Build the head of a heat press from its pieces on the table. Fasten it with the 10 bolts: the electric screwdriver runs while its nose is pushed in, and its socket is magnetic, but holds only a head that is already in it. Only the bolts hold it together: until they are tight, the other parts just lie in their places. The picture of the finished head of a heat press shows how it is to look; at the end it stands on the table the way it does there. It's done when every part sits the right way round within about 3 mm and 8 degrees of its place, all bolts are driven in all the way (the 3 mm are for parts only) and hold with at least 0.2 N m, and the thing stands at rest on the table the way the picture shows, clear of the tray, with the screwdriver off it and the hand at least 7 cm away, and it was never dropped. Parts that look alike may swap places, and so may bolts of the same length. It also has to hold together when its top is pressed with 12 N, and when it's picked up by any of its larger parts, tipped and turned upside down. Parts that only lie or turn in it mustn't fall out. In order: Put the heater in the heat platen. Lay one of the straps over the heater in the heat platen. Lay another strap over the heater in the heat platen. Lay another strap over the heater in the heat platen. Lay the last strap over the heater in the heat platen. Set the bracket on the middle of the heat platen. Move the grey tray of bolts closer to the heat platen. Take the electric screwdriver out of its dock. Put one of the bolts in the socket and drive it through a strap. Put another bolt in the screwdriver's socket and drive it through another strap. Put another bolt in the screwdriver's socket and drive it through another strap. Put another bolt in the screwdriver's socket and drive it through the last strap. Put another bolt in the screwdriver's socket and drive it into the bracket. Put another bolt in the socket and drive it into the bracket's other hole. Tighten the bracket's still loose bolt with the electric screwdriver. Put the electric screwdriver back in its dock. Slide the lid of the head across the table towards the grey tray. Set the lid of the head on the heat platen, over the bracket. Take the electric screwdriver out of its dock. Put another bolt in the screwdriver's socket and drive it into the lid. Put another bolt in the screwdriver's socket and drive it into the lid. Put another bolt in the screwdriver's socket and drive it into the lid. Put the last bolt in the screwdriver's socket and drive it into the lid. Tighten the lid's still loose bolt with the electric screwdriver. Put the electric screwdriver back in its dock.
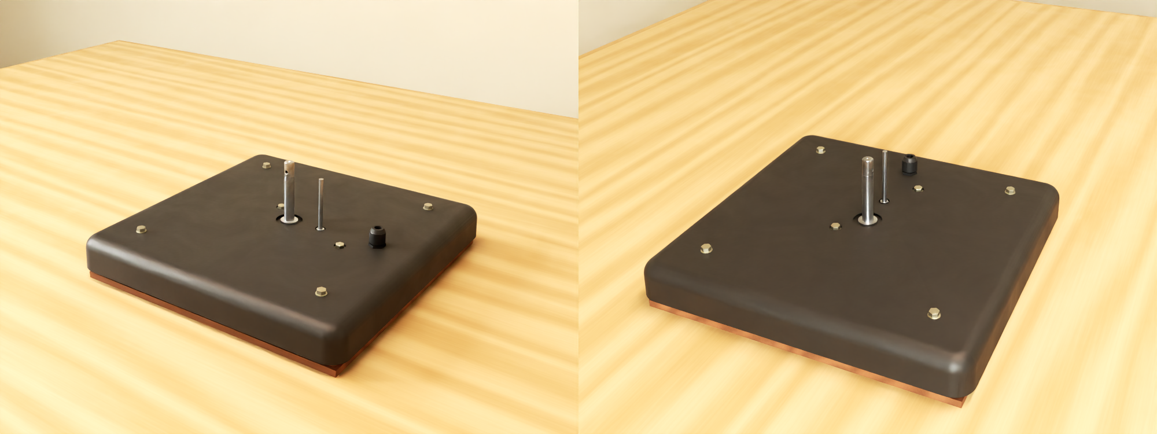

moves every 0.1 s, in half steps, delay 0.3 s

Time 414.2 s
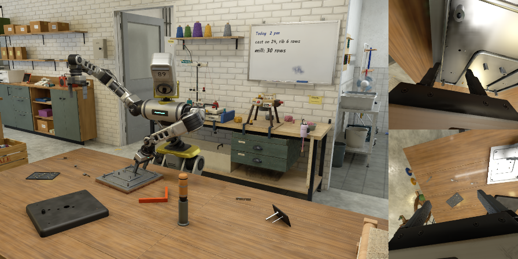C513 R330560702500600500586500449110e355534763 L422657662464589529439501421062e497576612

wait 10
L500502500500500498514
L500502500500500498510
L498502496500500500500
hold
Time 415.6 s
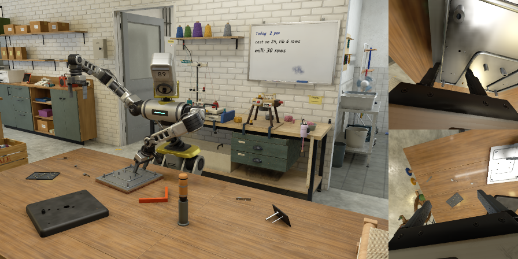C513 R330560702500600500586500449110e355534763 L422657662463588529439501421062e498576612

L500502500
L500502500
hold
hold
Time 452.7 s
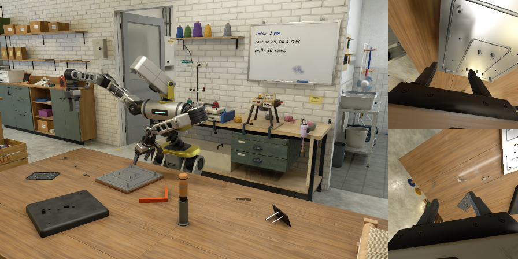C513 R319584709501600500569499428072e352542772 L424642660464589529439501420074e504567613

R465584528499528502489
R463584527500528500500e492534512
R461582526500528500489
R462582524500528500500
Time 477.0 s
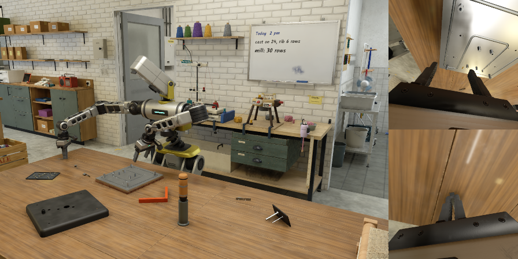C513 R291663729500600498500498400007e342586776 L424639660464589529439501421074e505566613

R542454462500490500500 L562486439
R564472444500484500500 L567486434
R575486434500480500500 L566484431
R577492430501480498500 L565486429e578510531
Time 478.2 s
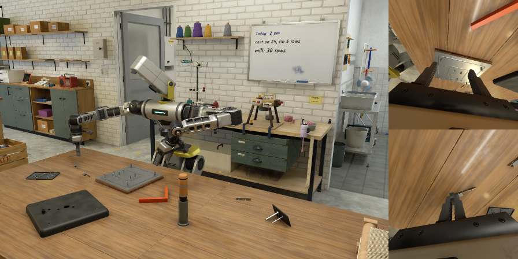C513 R326648699500600499530499405007e342599769 L460631623463588529439501421074e549573627

R579502431498480499500e494510429 L501500498
R576502432500482500500e494500424
R576500432500482500500e494492420
R578500429498480499500e501494414
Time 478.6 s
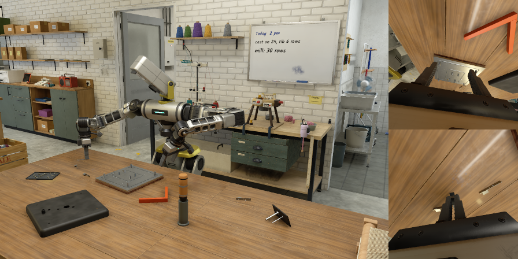C513 R344648683501600499545499410007e341609754 L465630617463588529439501421074e551573629

R577500430498480499500e509496411
R578502433501480498500e515498412
R577502435501480498500e520492412
R575498436500480500500
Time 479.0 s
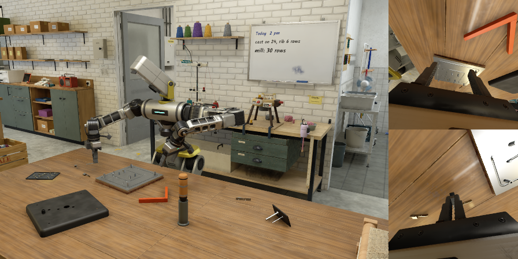C513 R361648668500600499557499418007e340608735 L465630617464588529439501421074e551573629

R575496436498480499500e535494417
R575498436498480499500e536480420
R567502439498484499500
R556508447500486500500
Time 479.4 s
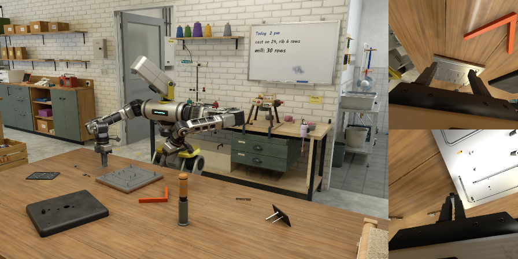C513 R378648653501600500569500428007e345607715 L465630617464589529439501421074e551574629

R539520465500490500500
R516532485
R501530498
hold
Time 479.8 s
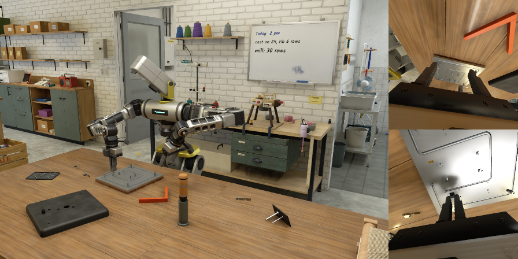C513 R393649640501600501578500438007e354605699 L465630617464589529439501421074e551573629

hold
hold
hold
hold
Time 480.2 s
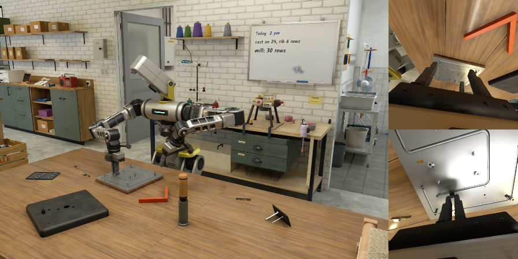C513 R395654638501600500579499439007e356607698 L465630617464588529439501421074e551573629

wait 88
R502510501499500502500
R501522503498500504500
R501524503
R499516502
R499508502
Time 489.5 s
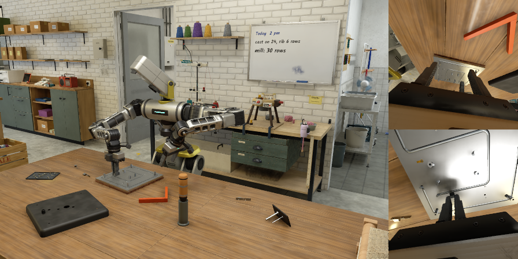C513 R395655638500600500579500439007e356608698 L465630617464588529439501421074e551573629

hold
R502504501
hold
hold
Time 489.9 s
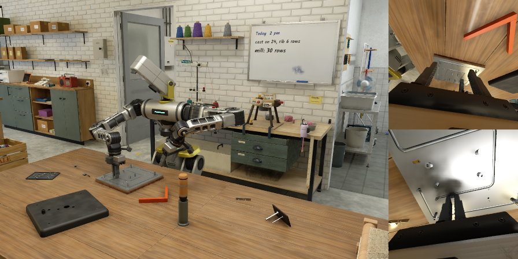C513 R395658638499600499579500439007e356609699 L465630617464588529439501421074e551573629

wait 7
R502502501500500500514
R502502501500500500510
hold
hold
hold
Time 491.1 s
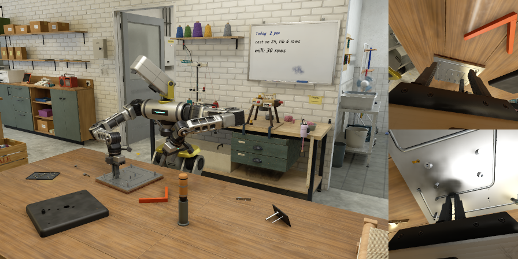C513 R395658638499600499579500439020e356609699 L465630617464588529439501421074e551573629

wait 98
R500498500
R500482500
R500464500500500500505e494480495
R499448502
R496436505500498500500
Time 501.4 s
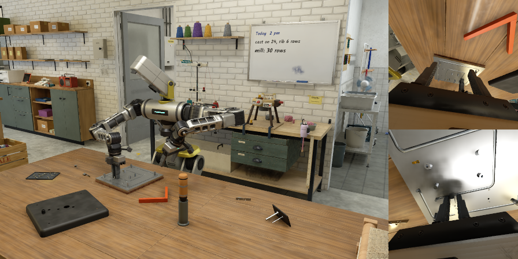C513 R395658638499600499579500439017e356609699 L465630617464588529439501421074e551573629

R477440516499490497500
R456454528499480497500e460462534
R436480541502472496500e450462554
R427504547502466496500
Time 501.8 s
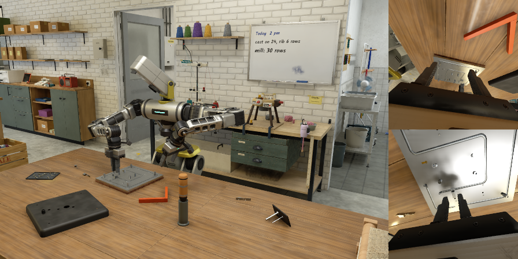C513 R395647639499600499580500439022e355604697 L465630617464588529439501421074e551573629

R425516551500464496503
R425516551500466496497
R422514552502466496500
R421514551500466496500
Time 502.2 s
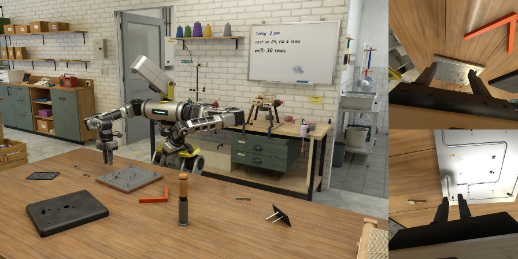C513 R382642647502600499590498457022e345598709 L465630617464588529439501421074e551573629

R421514551500466496500
R421514551502464496500
R421514551502464496500
R422514552500466496500
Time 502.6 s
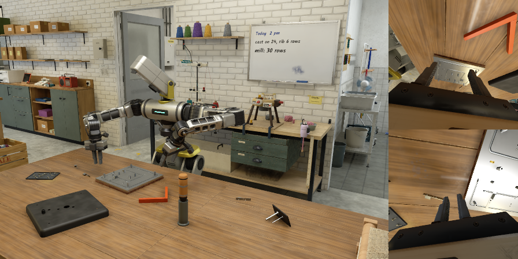C513 R365645658505600499598495482019e338598726 L465630617464588529439501421074e551573629

R423512554500466496500
R422512556499464497500e497480554
R425512555499466497500
R430510551499468497500
